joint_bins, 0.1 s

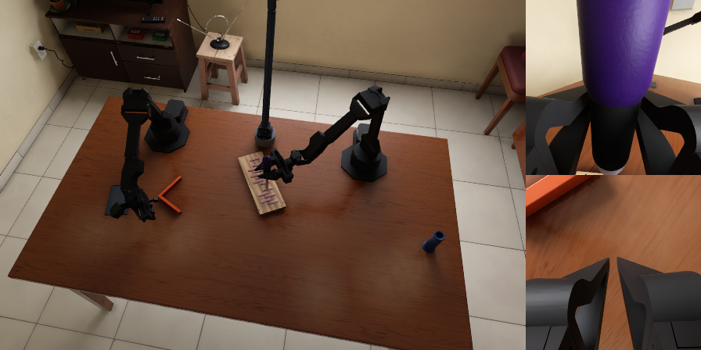R joints 8 24 90 13 60 56, 521 -368 58, 8 20 -98, 80 56 19, 8. L joints 57 6 126 -1 -42 1, 342 38 220, 54 -84 0, -84 -54 -1, 29. Camera 1114 200 1395, -54 -10 -83, -18 98 -1

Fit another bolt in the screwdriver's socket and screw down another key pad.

120 127 128 123 131 120 45 128 128 128 128 128 128 75
